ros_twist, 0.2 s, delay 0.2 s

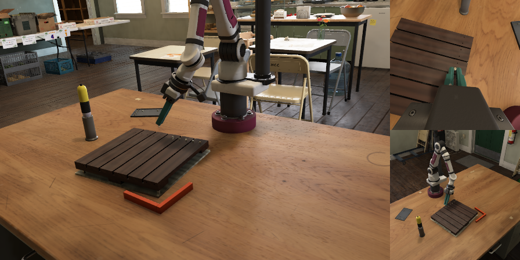R 302 -93 106, 16 -51 -85, -95 -32 1, 6. Camera 1049 673 506, -71 -59 -38, -62 78 -7

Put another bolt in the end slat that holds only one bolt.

twist: {linear: {x: -0.004, y: 0.012, z: -0.064}, angular: {x: -0.10, y: -0.02, z: -0.17}}
gripper: {position: 0.000}
